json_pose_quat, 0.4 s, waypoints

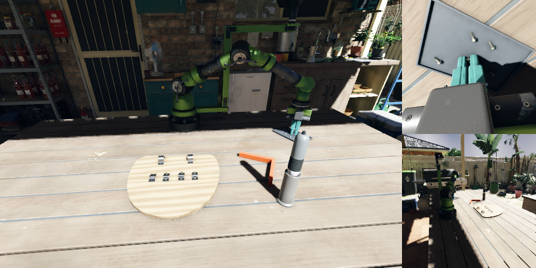R 158 518 15, 0 0 -100, -49 -87 0, 6. Camera 906 29 422, -88 5 -47, 7 100 -2
{"arm": {"position": [0.158, 0.518, 0.015], "rotation": [0.001, -0.968, 0.252, 0.000], "gripper": 0.006}}

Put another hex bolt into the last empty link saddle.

{"arm": {"position": [0.158, 0.518, 0.027], "rotation": [0.001, -0.967, 0.253, 0.000], "gripper": 0.005}}
